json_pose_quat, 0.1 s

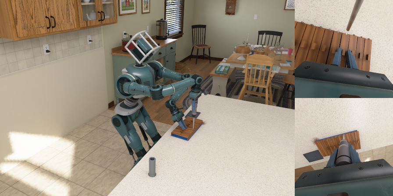R 530 -80 233, 0 0 -100, -6 -100 0, 33. L 462 -80 46, 59 -3 -81, -4 -100 1, 17. Base. Camera 1035 -1651 985, -46 80 -39, 87 49 0
{"right": {"position": [0.530, -0.080, 0.233], "rotation": [0.001, -1.000, 0.030, 0.001], "gripper": 0.033}, "left": {"position": [0.462, -0.080, 0.046], "rotation": [0.009, 0.951, -0.018, 0.310], "gripper": 0.017}, "base": [0.000, 0.000, 0.000]}

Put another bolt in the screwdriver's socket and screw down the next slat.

{"right": {"position": [0.531, -0.079, 0.239], "gripper": 0.000}, "left": {"position": [0.462, -0.077, 0.045], "rotation": [0.006, 0.951, -0.018, 0.308], "gripper": 0.019}}
